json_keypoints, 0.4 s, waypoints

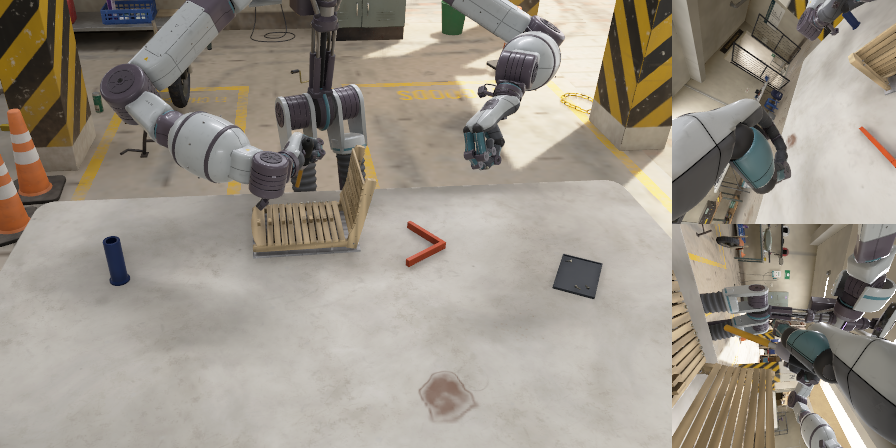R 398 -192 218, -5 91 -42, -92 12 38, 0, tips 86 117 97, 31 58 100, 7 49 87. L 683 67 265, 43 -10 -89, -24 94 -23, 0, tips 24 -51 133, 28 -66 135, 9 -55 84. Base. Camera 1711 -815 966, -75 37 -54, 44 90 0
{"right": {"points": [403.8, -301.1, 268.0, 406.9, -193.4, 214.2, 388.5, -191.0, 221.7], "thumb": [85.9, 116.7, 97.5], "index": [31.1, 58.2, 100.4], "middle": [6.8, 48.9, 86.7]}, "left": {"points": [630.6, 79.3, 372.3, 680.4, 76.4, 262.7, 685.3, 57.5, 267.3], "thumb": [24.0, -50.5, 133.0], "index": [27.7, -66.4, 134.9], "middle": [8.9, -55.0, 83.6]}, "base": [0.0, 0.0, 0.000]}

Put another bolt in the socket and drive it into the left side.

{"right": {"points": [476.2, -305.3, 310.4, 493.9, -200.7, 253.6, 477.3, -194.7, 263.0], "thumb": [83.3, 117.6, 98.3], "index": [31.3, 57.6, 95.8], "middle": [7.4, 51.1, 80.9]}, "left": {"points": [576.0, 15.8, 365.2, 640.3, 1.9, 264.4, 640.1, -17.6, 268.9], "thumb": [23.9, -52.3, 131.9], "index": [27.9, -64.2, 133.7], "middle": [8.9, -54.2, 83.0]}, "base": [0.1, 0.0, 0.000]}
